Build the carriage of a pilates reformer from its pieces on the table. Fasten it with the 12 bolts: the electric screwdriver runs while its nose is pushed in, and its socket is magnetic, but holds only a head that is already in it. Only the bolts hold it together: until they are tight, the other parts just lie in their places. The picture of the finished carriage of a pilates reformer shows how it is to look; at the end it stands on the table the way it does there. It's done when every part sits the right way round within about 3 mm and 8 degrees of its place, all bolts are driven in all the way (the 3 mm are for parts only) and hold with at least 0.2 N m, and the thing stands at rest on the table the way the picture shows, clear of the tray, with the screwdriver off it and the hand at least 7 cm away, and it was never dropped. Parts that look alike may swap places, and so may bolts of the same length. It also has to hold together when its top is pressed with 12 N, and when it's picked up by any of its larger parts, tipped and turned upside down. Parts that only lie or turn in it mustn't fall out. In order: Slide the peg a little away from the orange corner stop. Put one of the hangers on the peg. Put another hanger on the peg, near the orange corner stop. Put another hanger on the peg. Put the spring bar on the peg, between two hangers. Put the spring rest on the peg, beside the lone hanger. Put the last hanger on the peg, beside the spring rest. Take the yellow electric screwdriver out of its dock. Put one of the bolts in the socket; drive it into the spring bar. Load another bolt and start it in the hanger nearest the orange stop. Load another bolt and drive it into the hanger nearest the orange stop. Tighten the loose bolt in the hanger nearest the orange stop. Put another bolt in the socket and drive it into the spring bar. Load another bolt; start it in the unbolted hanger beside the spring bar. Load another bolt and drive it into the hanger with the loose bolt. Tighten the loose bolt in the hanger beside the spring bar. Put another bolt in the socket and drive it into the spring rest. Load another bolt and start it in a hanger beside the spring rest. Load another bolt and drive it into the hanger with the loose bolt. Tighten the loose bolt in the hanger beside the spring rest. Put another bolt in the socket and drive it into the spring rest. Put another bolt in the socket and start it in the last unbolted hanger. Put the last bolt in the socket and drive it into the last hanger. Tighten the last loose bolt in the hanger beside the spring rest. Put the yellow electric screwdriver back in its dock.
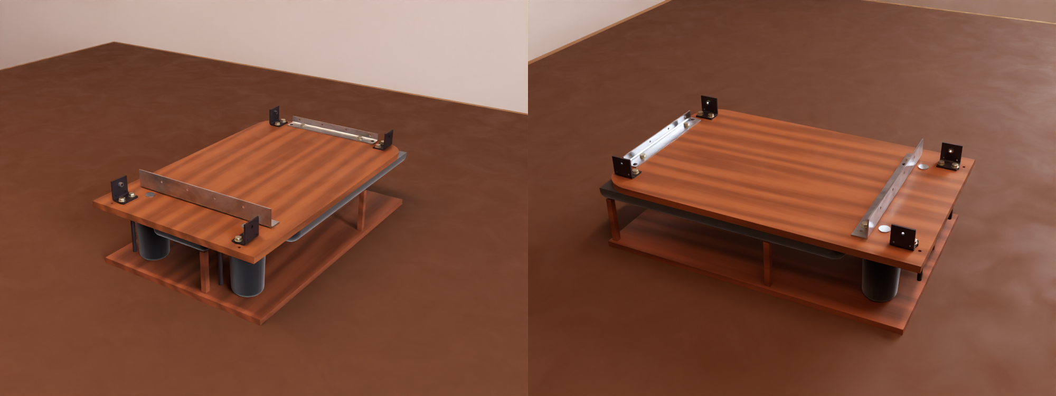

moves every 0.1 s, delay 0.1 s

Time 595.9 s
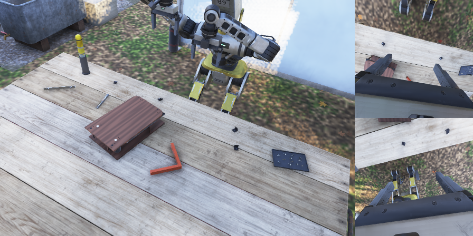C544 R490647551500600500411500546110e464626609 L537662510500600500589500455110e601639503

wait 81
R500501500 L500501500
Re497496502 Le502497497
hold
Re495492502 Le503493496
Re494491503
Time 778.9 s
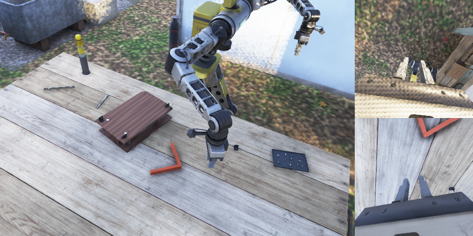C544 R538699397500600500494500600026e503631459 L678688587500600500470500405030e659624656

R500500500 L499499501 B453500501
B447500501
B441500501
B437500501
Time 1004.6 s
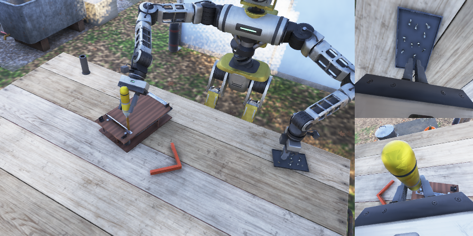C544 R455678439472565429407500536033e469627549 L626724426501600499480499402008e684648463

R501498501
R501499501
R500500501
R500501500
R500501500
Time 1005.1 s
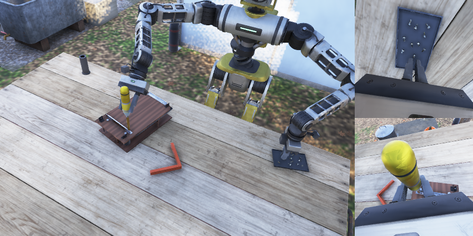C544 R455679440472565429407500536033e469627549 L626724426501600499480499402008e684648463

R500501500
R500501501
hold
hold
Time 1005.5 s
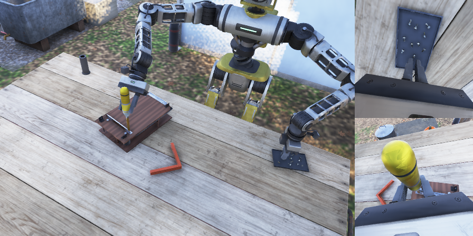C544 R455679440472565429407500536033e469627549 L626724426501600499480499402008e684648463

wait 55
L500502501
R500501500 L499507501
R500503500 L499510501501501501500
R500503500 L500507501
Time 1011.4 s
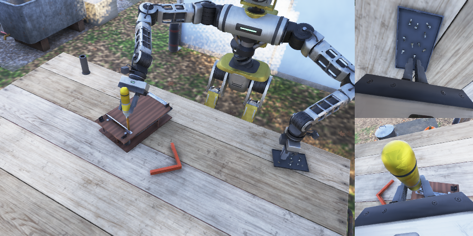C544 R455680440472565429407500536033e469627549 L626726426500600500480500402008e684649463

R500505501 L500503501
R500506500 L499503501
R499507500 L499504500
R499507500 L500505499
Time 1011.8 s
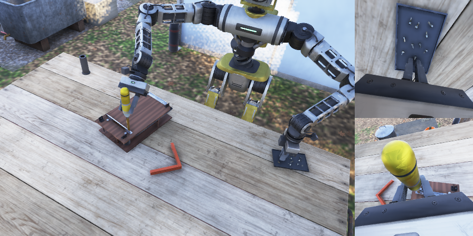C544 R455680440472564429407500536033e469628549 L625728427500600500479500402008e683650463

L500505500
R500506500 L500504500
hold
hold
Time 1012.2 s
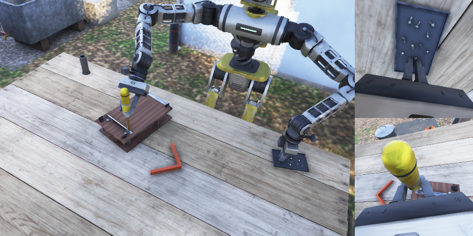C544 R456680440472564429407500536033e469628549 L626730427500600500479500402008e683651463

hold
hold
L500502499500500500503
L500502499500500500503
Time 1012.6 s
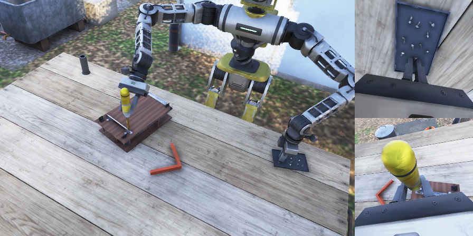C544 R456681440472564429407500536033e469628549 L626730427500600500479500402007e683651463

L500502499500500500497
hold
hold
R500506501
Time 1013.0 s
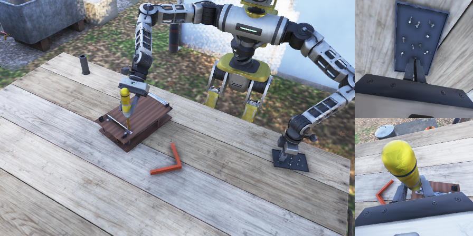C544 R456681440472564429407500536033e469628549 L626730427500600500479500402004e683651463

L500502500500500500495
R500507500
hold
hold
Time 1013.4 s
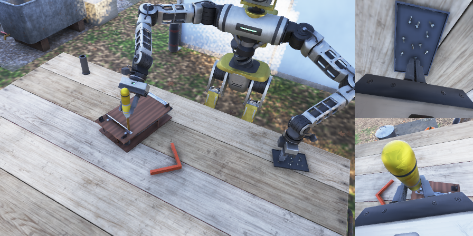C544 R456681440472564428407500536033e469628549 L626730427500600500479500402002e683651463

R499507500
hold
L500499500
R500506500 L500493500
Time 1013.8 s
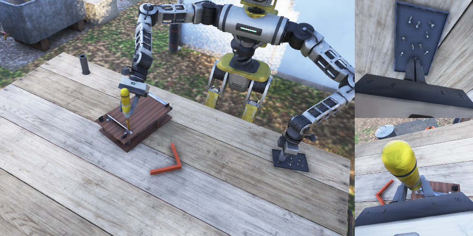C544 R455681440472564428407500536033e469628549 L626730427500600500479500402002e683651463

L499486499
L499483499
R500506500 L499485499
hold
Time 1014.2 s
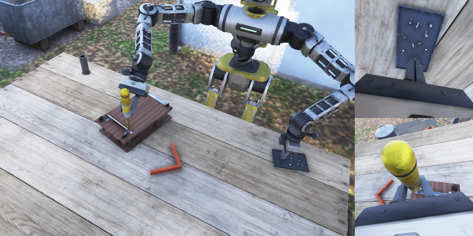C544 R456681440472564429407500536033e469628549 L625724427500600500479500402002e684648463

R500507500 L500498500
hold
hold
hold
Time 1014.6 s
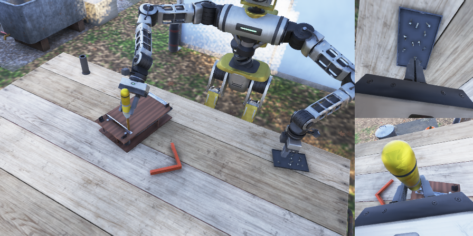C544 R456681440472564429407500536033e469628549 L625722427500600500479500402002e685648463

R500505499
R500503499
R500501500
R500500500
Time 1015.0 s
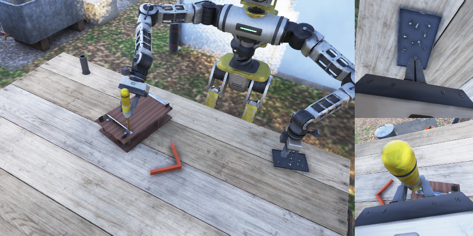C544 R456681440472564429407499536033e469628549 L625722427500600500479500402002e685648463

R500500500
hold
hold
hold
hold
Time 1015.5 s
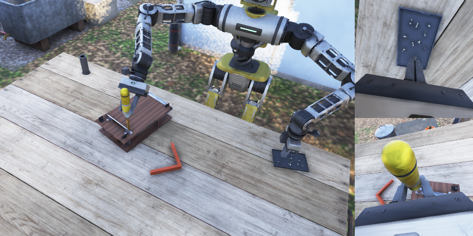C544 R456681440472564429407500536033e469628549 L625722427500600500479500402002e685648463

hold
hold
hold
hold
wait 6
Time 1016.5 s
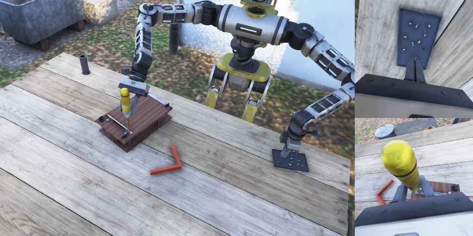C544 R456681440472564429407500536033e469628549 L625723427500600500479500402002e685648463

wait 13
R500501500500498500500
R500500500500495500500
R500499500
R500498499501498500500
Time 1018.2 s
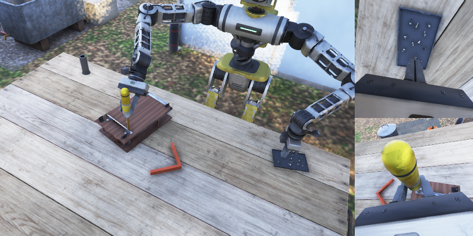C544 R456681440476564427405500532033e469628550 L625723427500600500479500402002e685648463

R500498500
R499497501
hold
R500496501
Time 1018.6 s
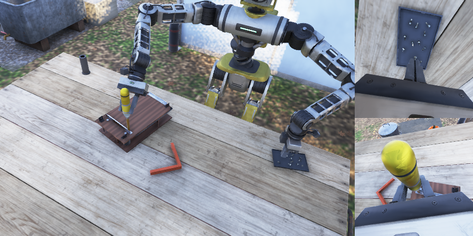C544 R455681440477565427405500531033e469628550 L625723427500600500479500402002e685648463

R500496500
R500495500
hold
hold
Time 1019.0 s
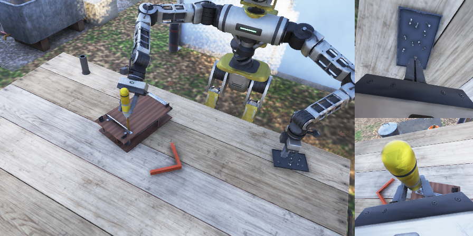C544 R455679440476565428405499531033e469627549 L625722427500600500479500402002e685648463

hold
hold
hold
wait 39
L499500500500501500500
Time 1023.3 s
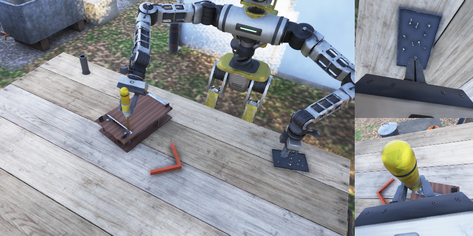C544 R455680440476565428405499531033e469627549 L625723427500600500479500402002e685648463

R500496500 L493498502500507502500
R500494500 L486496504499515504500
R500490501 L479493507498524507500e499496498
R501488501 L475491510497530509500
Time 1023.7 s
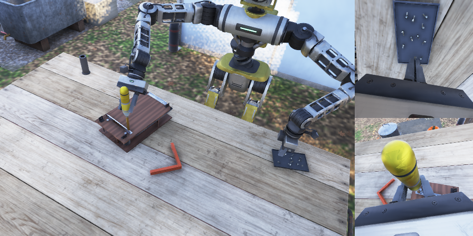C544 R455678440476565428405499531033e469627550 L620721428494600499458497409002e684648462

R501487500 L472490510496533510500
R500487500 L471491510495534510500
R499489500 L471492509493533510500
R501492501499500500500 L470492509492533510500
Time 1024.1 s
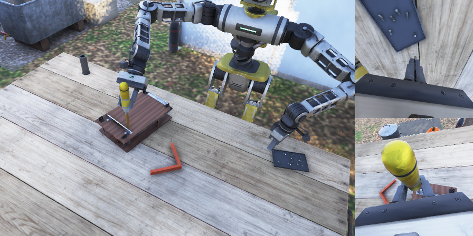C544 R455673440476565428405499531033e469625550 L607717432479598498421482441002e683648462

R511494501499498498500 L470492509491533510500
R524495500498496496500e500496503 L470492510489533510500
R539495501498494493500 L470492511488532509500e494501496
R549494503498492490500 L470491512487531509500
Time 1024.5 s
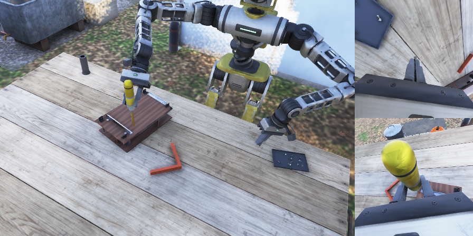C544 R465671440484565425404506526033e469623552 L594714436464593497407464490002e681649460

R552492503497491489500 L471490511486531509500
R552493503497490489500 L472492511485531509500
R552491503497490489500 L472491508483530509500
R553490505498491490500 L471491508482529509500
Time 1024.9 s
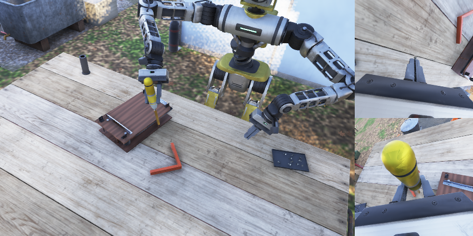C544 R485668441503563422403521513033e468624554 L582710440452588496417456535002e678650459

R554490505498491490500 L471491509482528509500
R555490504498490489500 L472491508481528509500e491501495
R555490504498490489500e502498492 L472490508479527509500
R555489505498491490500 L472489509478526509500
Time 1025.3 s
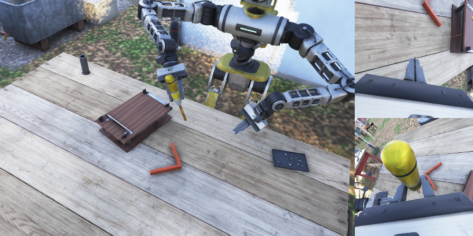C544 R509664443524559423407536499033e468624553 L569706444440580495447464577002e674651457

R553491505498491490500 L472490511477526509500
R548497504498491490500 L473490510477524509500
R535505503499494494500 L477491508481519507500
R521512502 L483493506486513505500
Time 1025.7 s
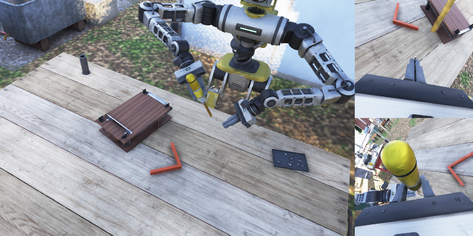C544 R532662445542552426414549486033e470626547 L556701448427569495487493599002e668653455

R512513501e502505493 L491495503492507502500
R507510500 L497496502
R504506500
R502503500 L500499500
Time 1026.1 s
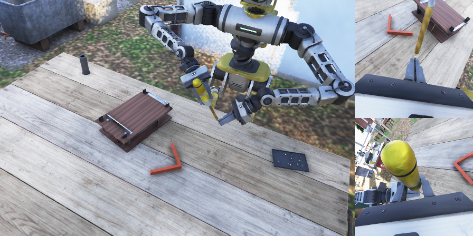C544 R536667445542552426414549485033e471628544 L554699449426567495493500600002e666653454

L500499499
hold
hold
R499499500
hold
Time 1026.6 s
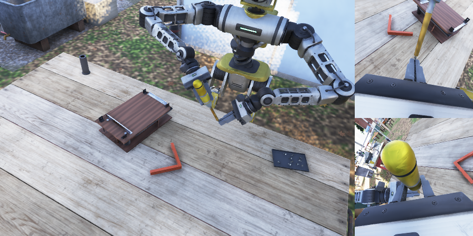C544 R536668445542552426414549485033e471629544 L553699449426567495493500600002e666653454

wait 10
L499499501
L498497501
L497496500
L498497500
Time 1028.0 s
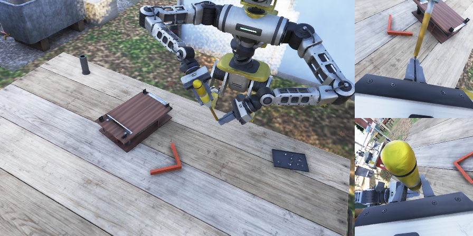C544 R536668445542552426414549485033e471629544 L553698449426567494493500600002e665653454

L499498500
L498497500
L498497500500500501500
R501500500500500499500 L498497500
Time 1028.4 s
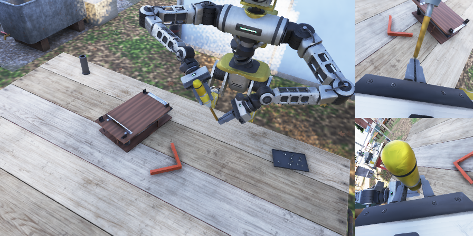C544 R536667445542552426414549485033e471628544 L553698449426567494493500600002e665653454

L497495500
L495493500
L494492500
L494491500
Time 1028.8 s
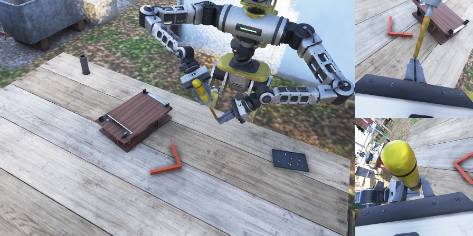C544 R535667445542552425414549486033e471628544 L552697449427568494492500600002e664652453

L495492500
L495493500
hold
L497494501
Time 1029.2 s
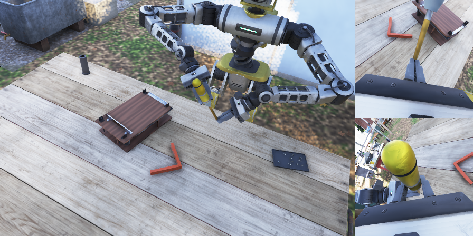C544 R535666445542552425414549485033e471628544 L551696449427568495492500600002e663652453

L499497501
L500499501
L500501500
L501501500
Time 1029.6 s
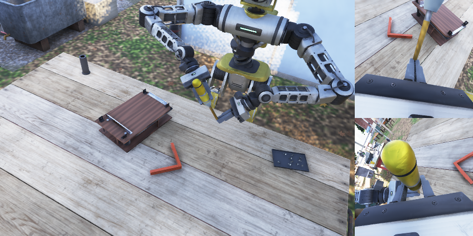C544 R536667445543552426414550485033e471628544 L551696449426567494492500600002e664652453

L501500500
hold
hold
L499499500
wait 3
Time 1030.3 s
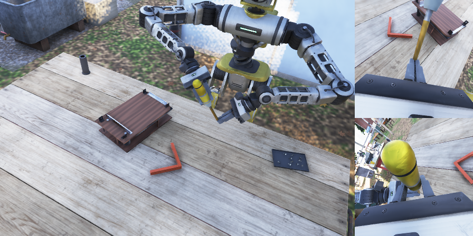C544 R536667445543552426414550485033e471629544 L551697449426567495493500600002e664653453

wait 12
L499500500500500500514
L499500500500500500507
hold
R500499500
hold
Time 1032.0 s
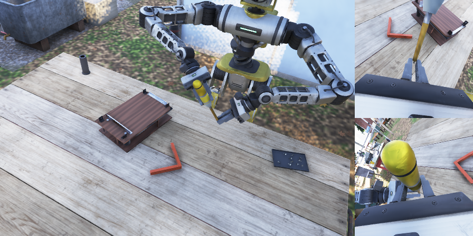C544 R536668445543552426415550486033e471629544 L551697449426567495493500600010e664653453

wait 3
L502499500
L504496501
L506494501
L507493501
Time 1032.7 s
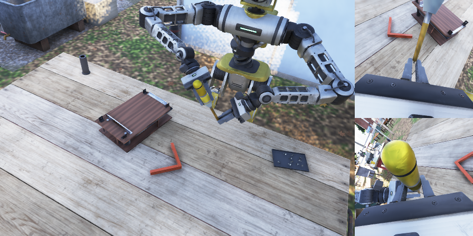C544 R536667445544551426415551485033e471629544 L552696449426567495493500600010e665652454

R493500499500501503500 L510496498499501499500e508491500
R484498498500503504500 L516501494498502495500
R472498496500505505500 L526507489497504491500
R457499493501507508500e498491509 L538511484496506486500
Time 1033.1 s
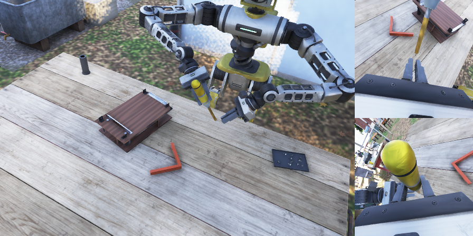C544 R531667445539553425413547488033e470628546 L558695447429571495495502600008e670648454

R448500492502509509500 L546514480495507483500
R448498494502509509500 L549514478496508483500
R448498495501509509500 L549514478496508483500e514487506
R447498493501510510500 L549514479496509482500
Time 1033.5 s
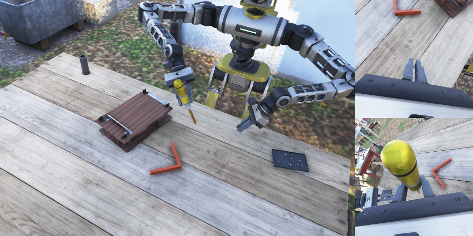C544 R510667441522559422407536501033e469625550 L578701438448585496507509599008e678642457

R447499493502510510500 L549514479497509482500
R449500493502509509500 L550515479498509483500
R449500493502509509500 L550515480498509483500
R449500493502509509500e502496495 L550515481499510482500
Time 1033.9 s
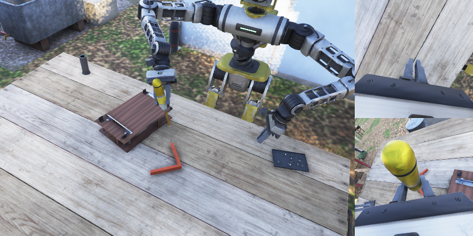C544 R487667438502563422404522515033e469624550 L600708430472596498523509597008e681640459

R449499493502509509500 L548516482499510483500e501496500
R450498493502509510500 L546518483500509483500
R453500494502509509500 L536519487500507487500
R457504496502508508500 L519523494500504493500
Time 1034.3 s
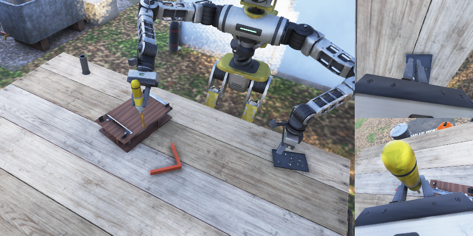C544 R464667435483565426404507529033e470622546 L621715422496600500538501593008e682639459

R467507497501506507500 L506523497
R484512497 L500518499
R496514498500501501500 L499512500
R500512500 L499506500
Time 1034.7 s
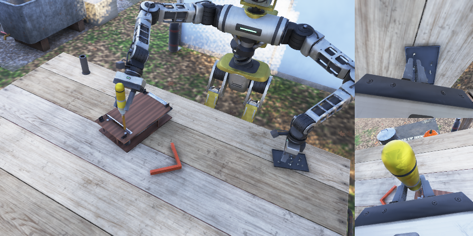C544 R453672433473564428406500535033e471625543 L624724421500600500540500592008e680642458

R501508500 L500502500
R501505500
R500502500 L500500500
hold
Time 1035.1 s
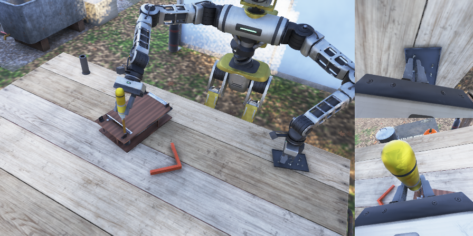C544 R453676433472564428407499536033e471626543 L624725421500600500540500592008e680643458

L500500500
hold
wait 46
R500501500
R499503501
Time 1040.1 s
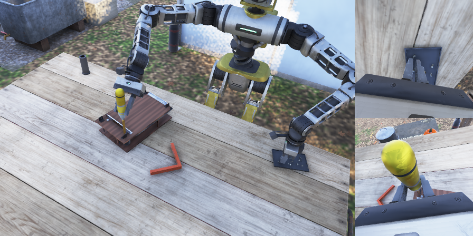C544 R452676433472564428407499536033e471626543 L623725421500600500540500592008e680643458

R499504501
R500503500
R500502500
hold
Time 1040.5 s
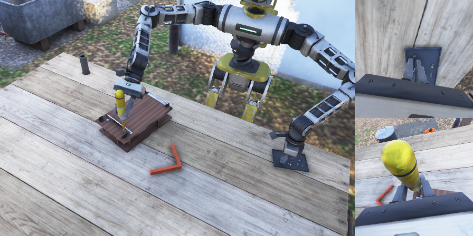C544 R452678433472564428407500536033e471627543 L623725421500600500540500592008e680643458

R500500501
R501500501
hold
hold
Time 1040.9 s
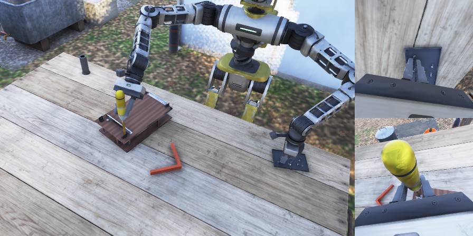C544 R452678433472564428407499536033e471627543 L623725421500600500540500592008e680643458

R501500500
hold
hold
R500499500
hold
